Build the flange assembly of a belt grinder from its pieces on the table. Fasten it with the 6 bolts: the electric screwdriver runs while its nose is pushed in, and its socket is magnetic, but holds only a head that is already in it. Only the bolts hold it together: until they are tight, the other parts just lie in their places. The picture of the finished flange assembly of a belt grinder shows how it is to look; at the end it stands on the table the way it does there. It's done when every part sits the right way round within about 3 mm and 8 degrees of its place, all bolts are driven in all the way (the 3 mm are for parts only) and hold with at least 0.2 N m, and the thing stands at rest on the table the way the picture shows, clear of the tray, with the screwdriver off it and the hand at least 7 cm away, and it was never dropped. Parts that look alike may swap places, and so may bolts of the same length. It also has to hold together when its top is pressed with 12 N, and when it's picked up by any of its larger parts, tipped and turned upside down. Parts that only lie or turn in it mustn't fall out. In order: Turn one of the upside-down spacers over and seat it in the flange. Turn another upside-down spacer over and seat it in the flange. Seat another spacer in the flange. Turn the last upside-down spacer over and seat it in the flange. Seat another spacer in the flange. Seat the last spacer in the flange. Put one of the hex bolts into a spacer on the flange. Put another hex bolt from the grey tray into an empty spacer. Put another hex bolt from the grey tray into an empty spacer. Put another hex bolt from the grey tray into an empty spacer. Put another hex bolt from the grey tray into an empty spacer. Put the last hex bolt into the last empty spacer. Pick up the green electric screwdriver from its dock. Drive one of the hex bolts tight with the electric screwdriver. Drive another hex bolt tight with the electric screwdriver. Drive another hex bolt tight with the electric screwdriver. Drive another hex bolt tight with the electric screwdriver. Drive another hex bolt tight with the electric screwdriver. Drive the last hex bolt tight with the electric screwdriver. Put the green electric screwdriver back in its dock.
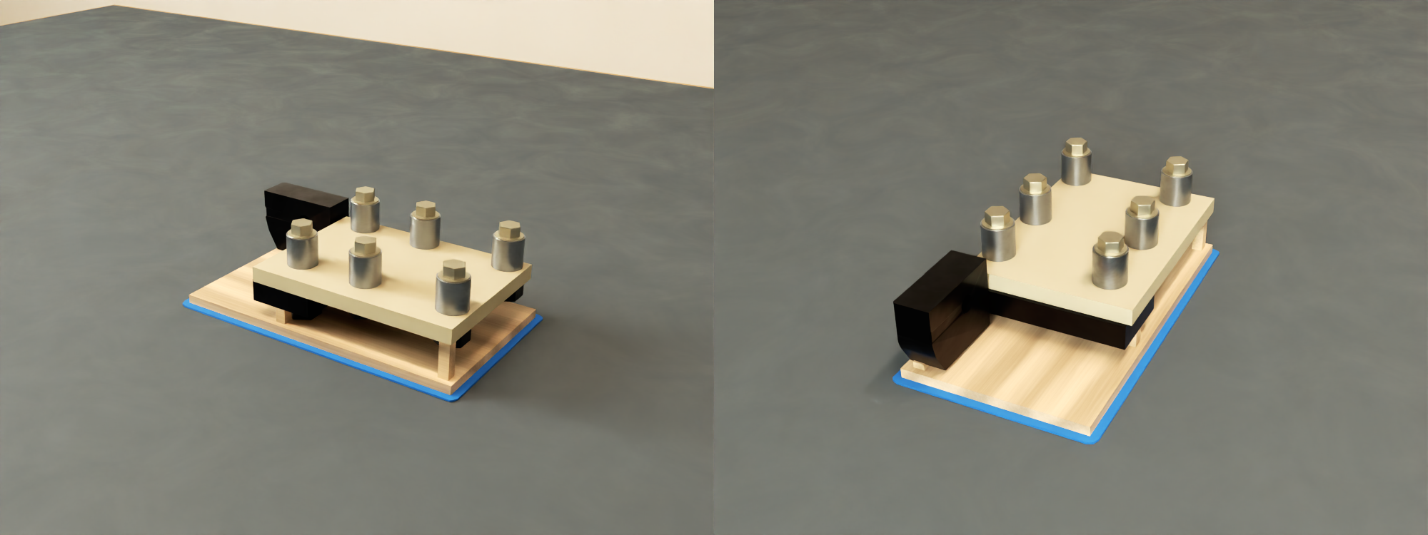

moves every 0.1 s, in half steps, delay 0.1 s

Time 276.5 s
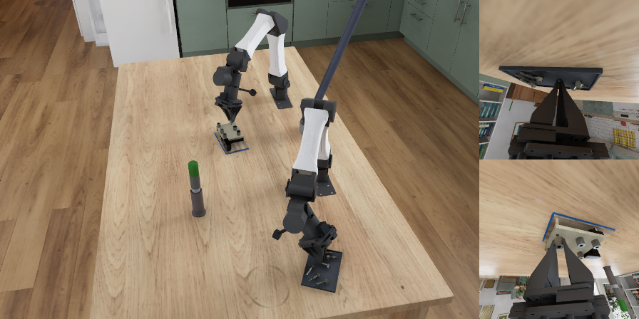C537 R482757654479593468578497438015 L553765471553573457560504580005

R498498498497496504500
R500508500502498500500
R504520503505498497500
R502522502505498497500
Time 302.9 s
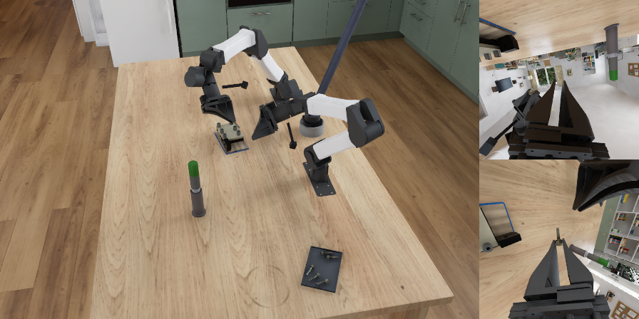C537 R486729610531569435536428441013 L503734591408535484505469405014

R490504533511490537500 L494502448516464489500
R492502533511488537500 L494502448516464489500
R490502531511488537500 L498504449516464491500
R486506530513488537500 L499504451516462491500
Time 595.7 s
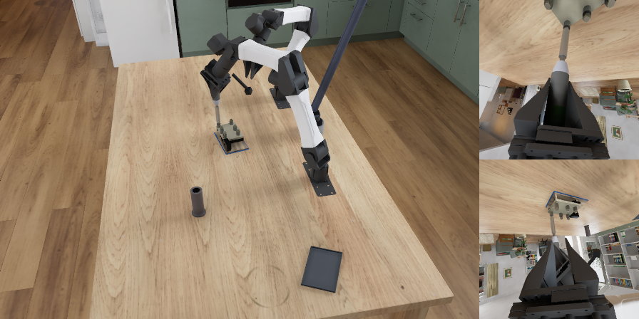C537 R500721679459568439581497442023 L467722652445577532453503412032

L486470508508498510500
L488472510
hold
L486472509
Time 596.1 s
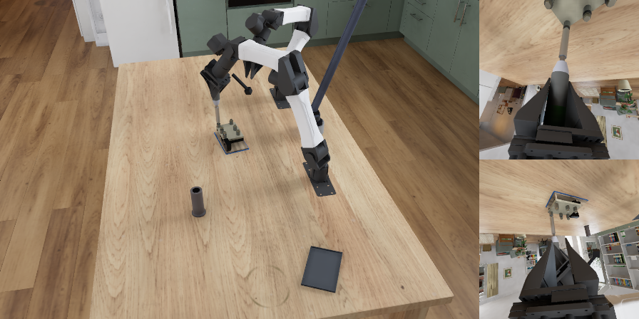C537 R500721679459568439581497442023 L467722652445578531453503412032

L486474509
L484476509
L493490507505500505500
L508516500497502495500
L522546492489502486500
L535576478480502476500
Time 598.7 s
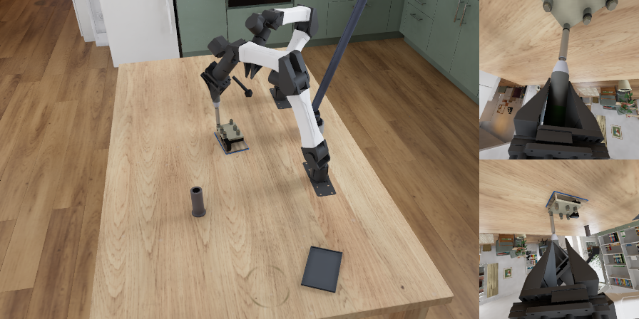C537 R500721679459568439581497442023 L467726652446578532452503412032

hold
hold
hold
hold
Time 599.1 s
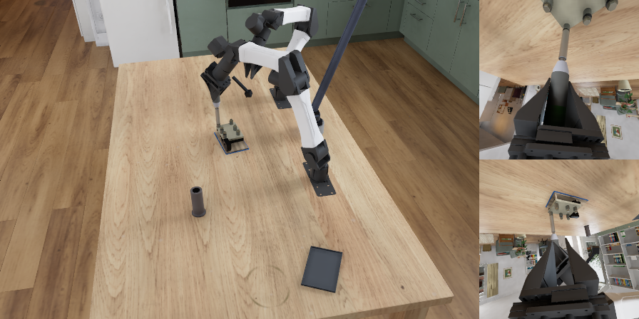C537 R500721679459568439581497442023 L467726652446578531452503412032

hold
hold
hold
hold
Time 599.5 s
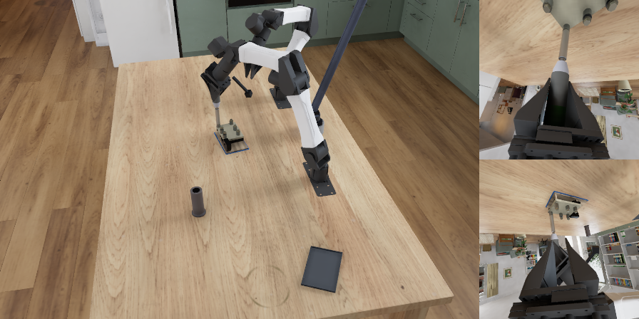C537 R500721679459568439581497442023 L468726652446578531453503412032

hold
hold
hold
hold
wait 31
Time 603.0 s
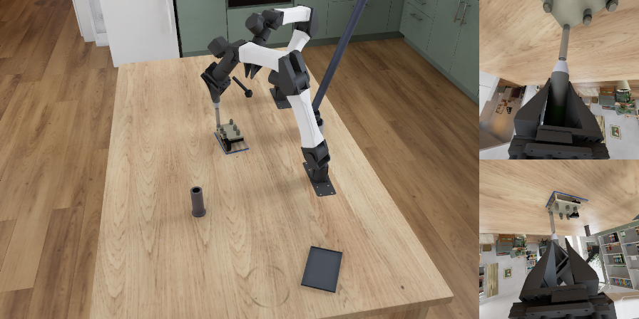C537 R500721679459568439581497442023 L468726652446578531453503412032

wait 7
L555600460468502463500
L545576468475502471500
L535552476480502478500
L528530483487502485500
L518506491493500493500
L508480500502500502500
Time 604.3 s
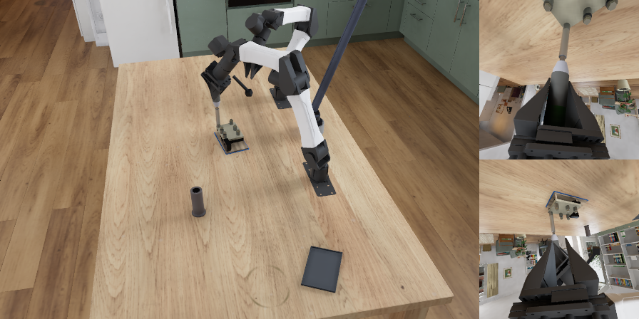C537 R500721679459568439581497442023 L467724652445577531453502412032

L501462506506500509500
L494458511508500512500
L489456512
L489450512510500512500
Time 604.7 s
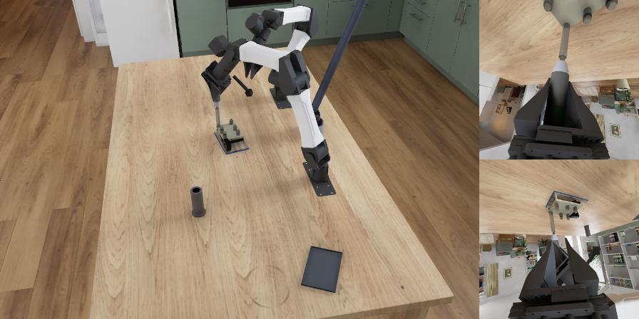C537 R500721679459568439581497442023 L467724652444577531454502411032

L489448512
L490448510510500512500
L492448511508500510500
L494448509
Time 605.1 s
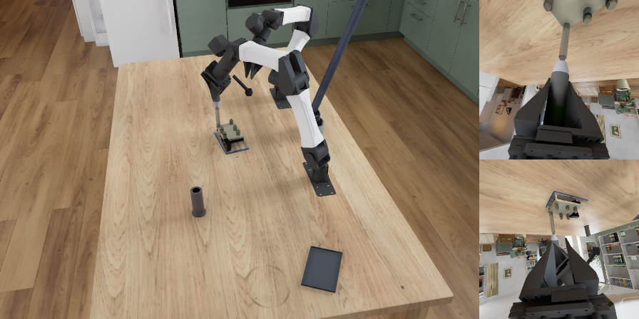C537 R500721679459568439581497442023 L467724652445578530454502411032

L493450505508500510500
L493454505
L492452509
L490456510
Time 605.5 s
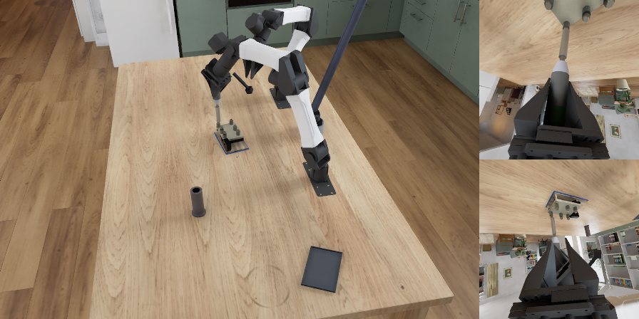C537 R500721679459568439581497442023 L467721652445578530454502411032

L490462510
hold
L490470510507500507500
hold
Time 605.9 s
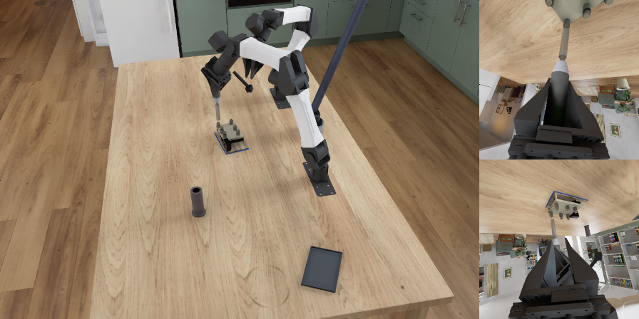C537 R500721679459568439581497442023 L467720652444577530454502411032

hold
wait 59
L490470508
L490452498508504510500
L492432488510508512500
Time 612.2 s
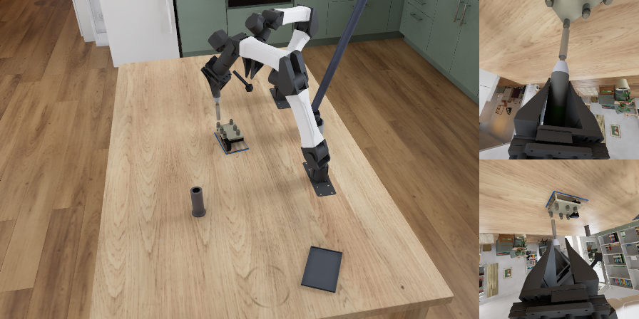C537 R500721679459568439581497442023 L468719651445578530454502411032

L497430475510516512500
L501438464509524514500
L506452460509526516500
L507470465507522516500
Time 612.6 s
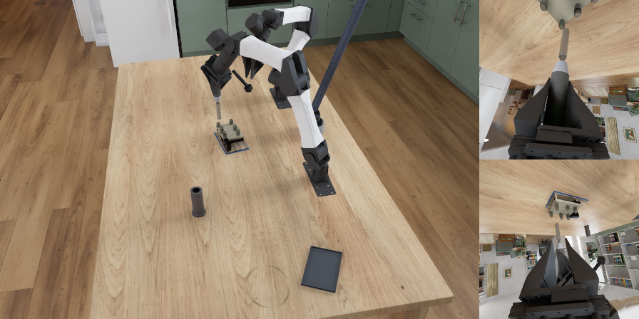C537 R500721679459568439581497442023 L469715646449578537443502418032

L504482480508516514500
L498488491508510512500
L494486501
L491478504
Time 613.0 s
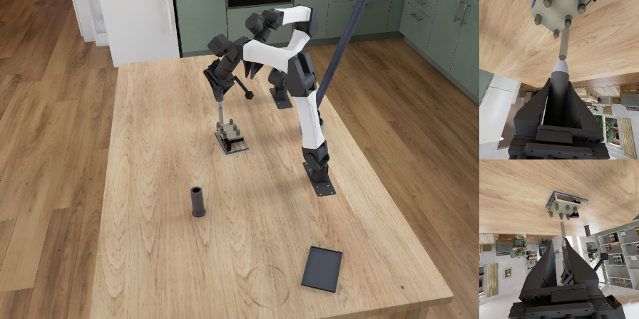C537 R501721679459568439581497442023 L471718641452578541436501423032

L489468506
hold
hold
hold
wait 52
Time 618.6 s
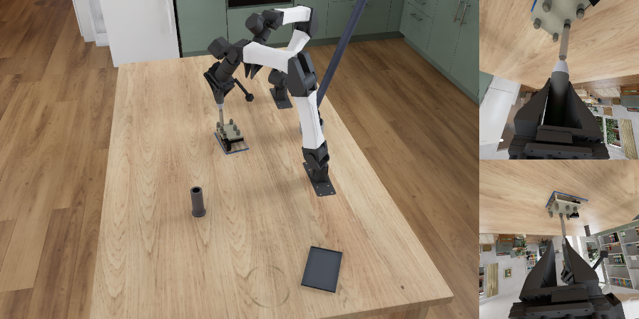C537 R500721679459568439581497442023 L471720641453578541436501423032

L486464508
L484472509508502514500
L484476509508502512500
L484476509
L486478509
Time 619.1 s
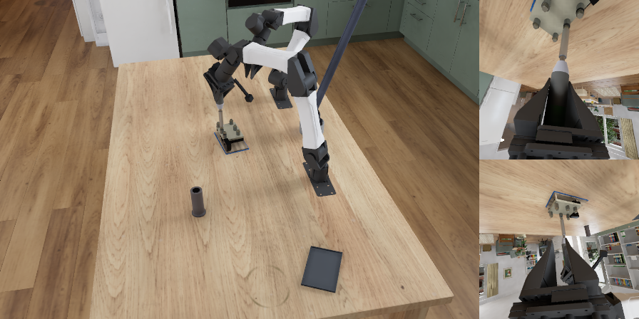C537 R501721679459568439581497442023 L471721641453578541436501424032

hold
L486478509
L486476509
hold
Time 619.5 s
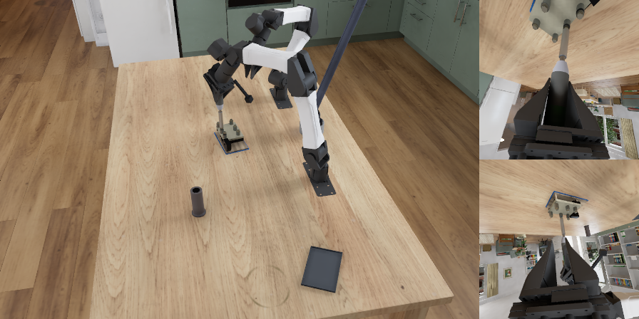C537 R501721679459568439581497442023 L471722641453578541435501424032

hold
hold
hold
hold
hold
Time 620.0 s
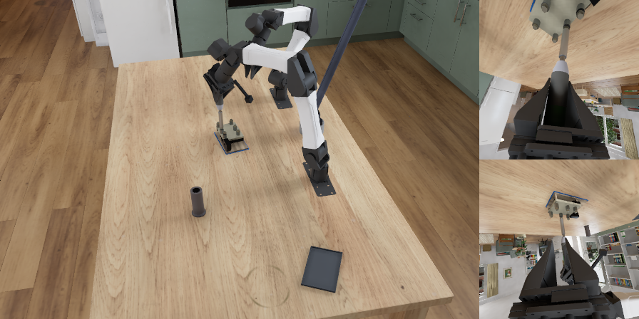C537 R500721679459568439581497442023 L471722641453578541435501424032

hold
hold
hold
hold
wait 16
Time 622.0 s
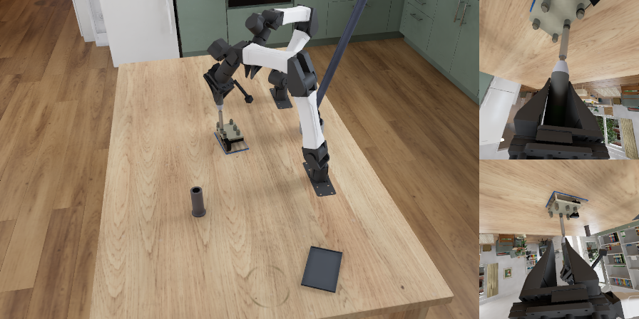C537 R501721679459568439581497442023 L471722641453578541435501424032

hold
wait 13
L486476509
hold
L486478508
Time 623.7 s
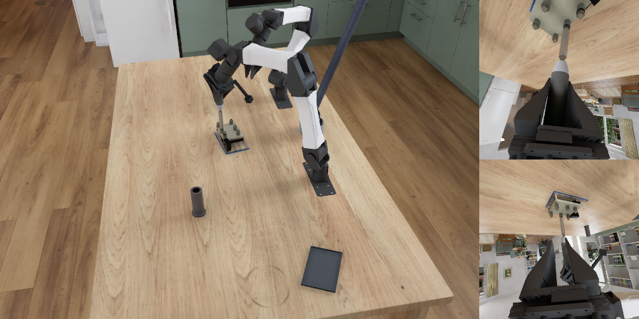C537 R501721679459568439581497442023 L471722641453578541435501424032

L486480508
hold
hold
hold
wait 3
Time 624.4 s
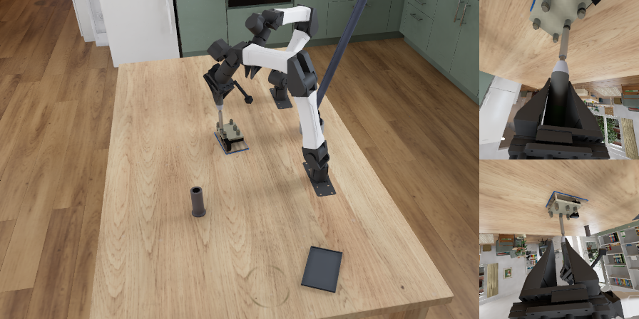C537 R501721679459568439581497442023 L471722641453578542435501424032

hold
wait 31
L489474506
L491468504508502514500
L492468500507502516500
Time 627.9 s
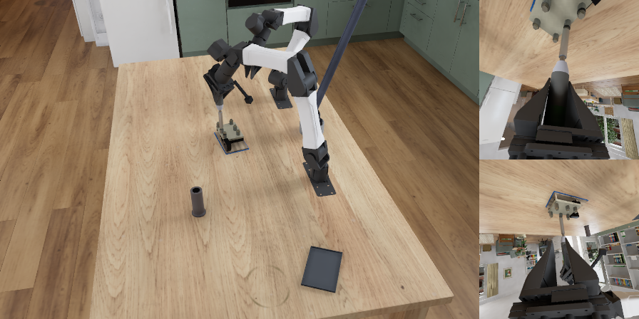C537 R501721679459568439581497442023 L471722642453578542435501424032

L489476502506502513500
L484480507506502511500
L486480509506502509500
L486480509
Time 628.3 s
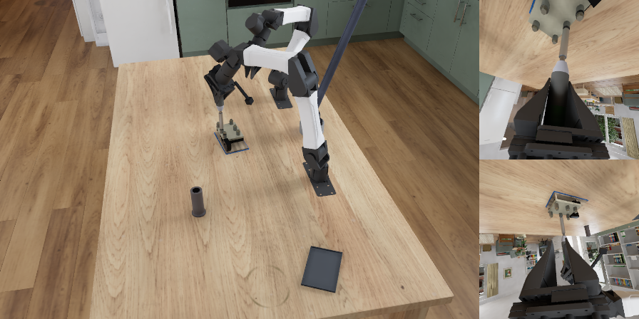C537 R501721679459568439581497442023 L471723641452577542434500425032

L486482509
L484484509
L484486509
L489496506503500505500
L503516494497500495500
L517540485491500486500
L534568474482500476500
L546588464476500467500
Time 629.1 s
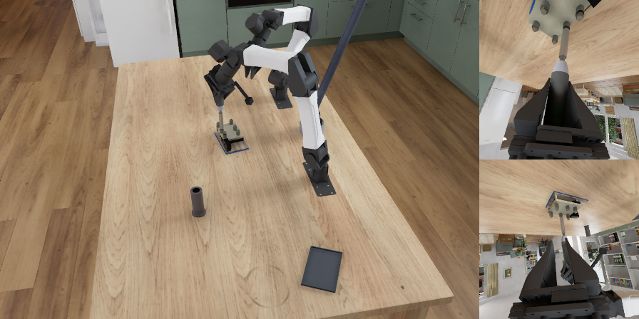C537 R501721679459568439581497442023 L471723641453578542434501425032

L553600455473498462500
L560606453469498459500
L560606453
hold
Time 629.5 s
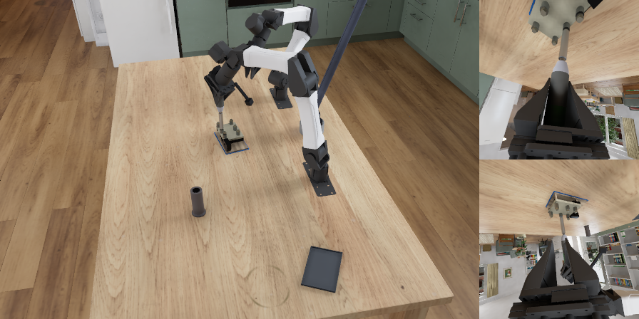C537 R501721679459568439581497442023 L471725641453578541434501425032

L559606450472498458500
hold
hold
L560606455
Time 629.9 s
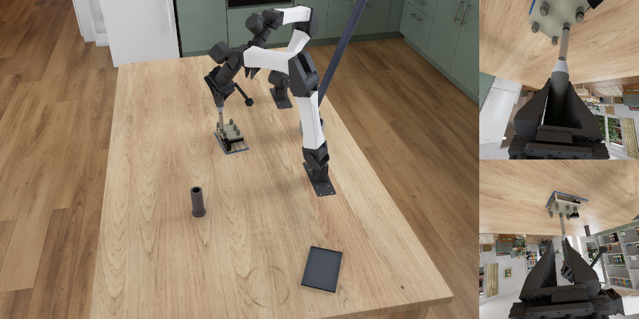C537 R501721679459568439581497442023 L471725640453578542434501425032

hold
L558606452
hold
hold
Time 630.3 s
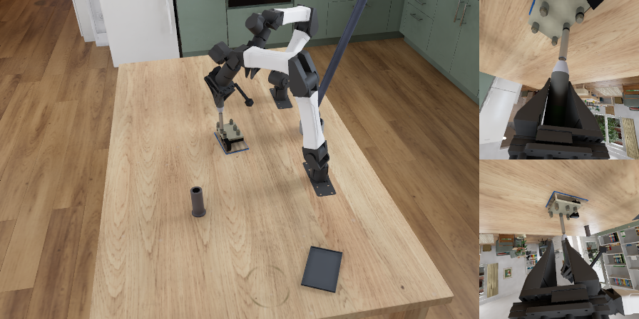C537 R501721679459568439581497442023 L471725640453578542434501425032

L560606455
hold
hold
L560606453
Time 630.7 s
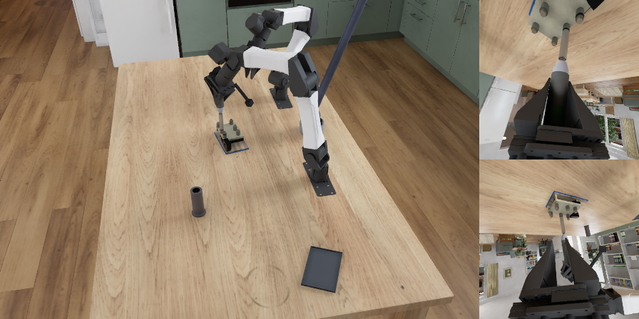C537 R501721679459568439581497442023 L471725641453578542434501425032

hold
hold
L560606455
hold
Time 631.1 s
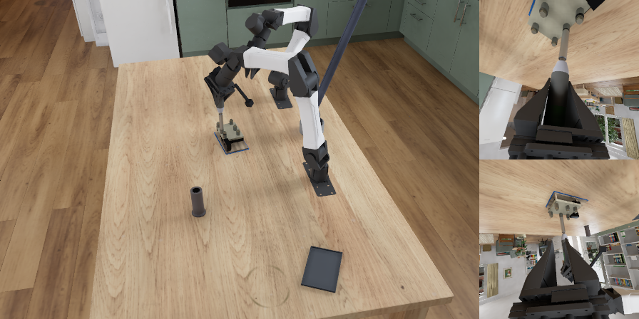C537 R501721679459568439581497442023 L471726641453578542434501425032

hold
hold
hold
L560604455469500459500
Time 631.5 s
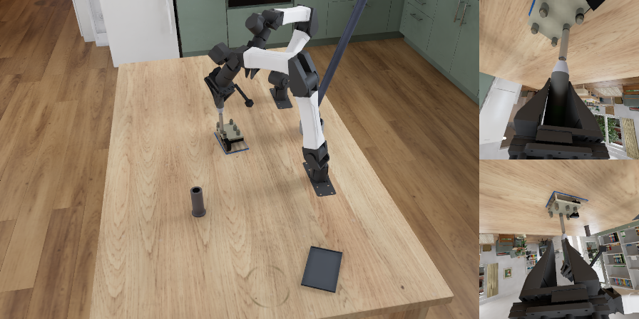C537 R501721679459568439581497442023 L472726641453578542434501425032

hold
hold
hold
hold
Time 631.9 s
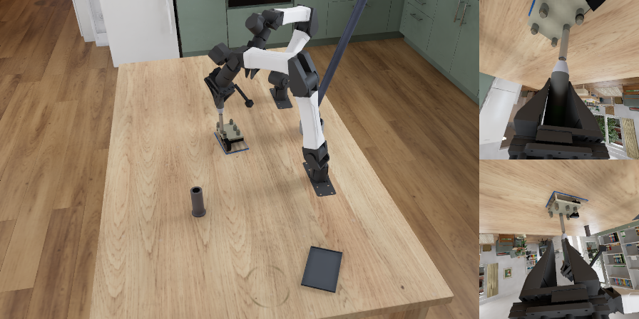C537 R501721679459568439581497442023 L472726641453578542435501424032

hold
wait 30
L557596456471500462500
L550576465475500469500
L538554473480500476500
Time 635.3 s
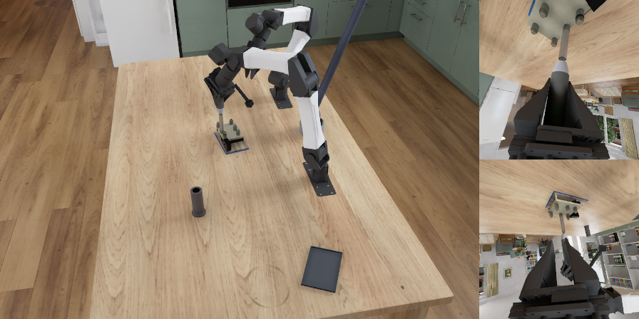C537 R501721679459568439581497442023 L472726641453578542435501424032

L530532481487500483500
L520510490491500492500
L508486500500500502500
L499466506505502507500
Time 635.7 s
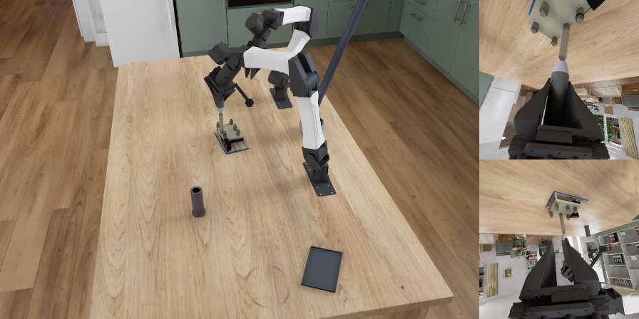C537 R501721679459568439581497442023 L472725641452577542435501424032

L492460511506502509500
L487458514508502512500
L487452514
L487450514
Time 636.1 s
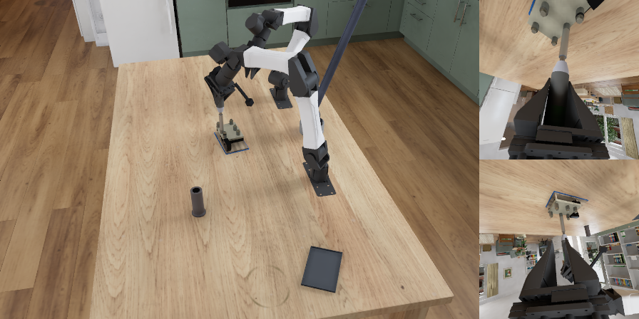C537 R501721679459568439581497442023 L471724641452577542435501424032

L488448512510500512500
L490446510510500512500
L492448509508500510500
L492450509
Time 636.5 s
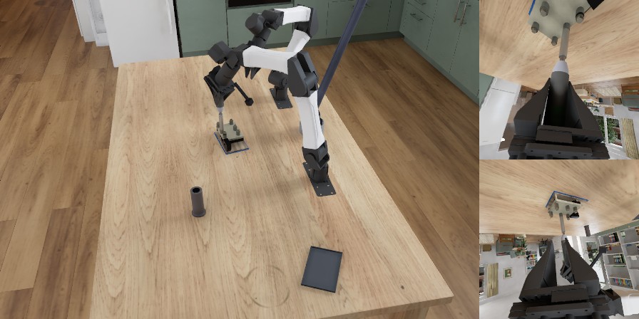C537 R501721679459568439581497442023 L471723641452578541435501424032

L492456509506502509500
L490460508
L490462508
hold
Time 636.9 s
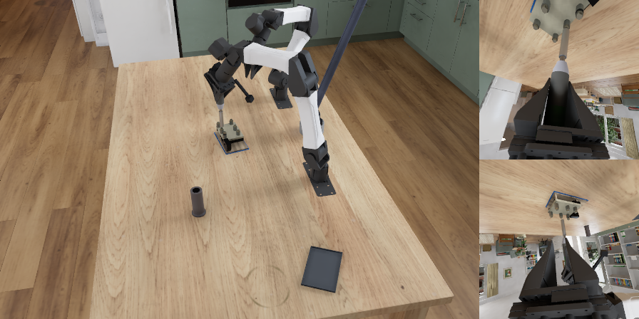C537 R501721679459568439581497442023 L472720640453578541435500424032

hold
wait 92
L490470508507498507500
L493460505507492507500
L494446497506482509500
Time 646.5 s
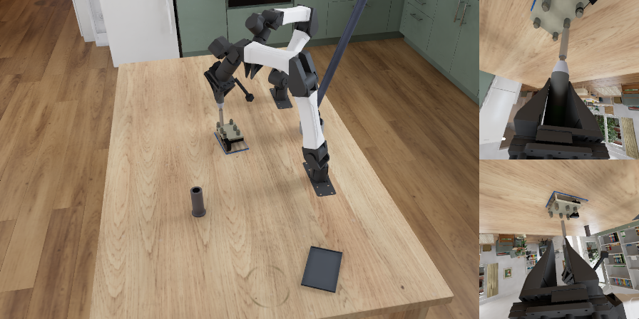C537 R501721679459568439581497442023 L472719641453578541435501424032

L496436489510472510500
L501440484510466510500
L504452480510462510500
L502462480512464512500
